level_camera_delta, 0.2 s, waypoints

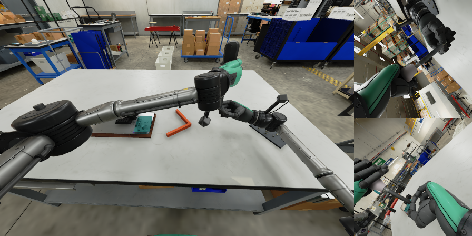R 162 304 363, -95 -7 -31, -31 0 95, 0, tips 18 40 106, 19 52 108, 7 44 63, -10 43 56, -22 42 51. L 143 171 417, -12 11 99, -99 -5 -12, 0, tips 16 -62 116, 22 -47 118, 5 -32 116, -10 -37 75, -23 -36 72. Base. Head 2 29. Camera 431, 0 69 73, 100 1 0

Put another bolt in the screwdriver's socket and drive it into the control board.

R500500500500500500500t503512494i503486489m500500500r500500500l501499500 L509497501501518501501t509488493i497511494m500501499r500498491l501497487 B500500500
